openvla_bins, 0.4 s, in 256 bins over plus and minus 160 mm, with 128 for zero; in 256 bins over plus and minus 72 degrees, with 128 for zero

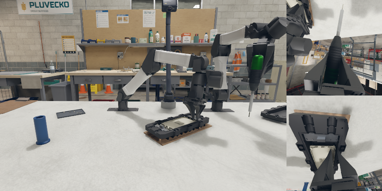R 243 103 719, -17 99 1, 77 13 -62, 17. L 434 -76 600, -58 68 -45, 71 15 -69, 35. Camera 312, 0 -98 -22

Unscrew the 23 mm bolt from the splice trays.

128 128 128 128 128 128 0 128 128 128 128 128 128 85
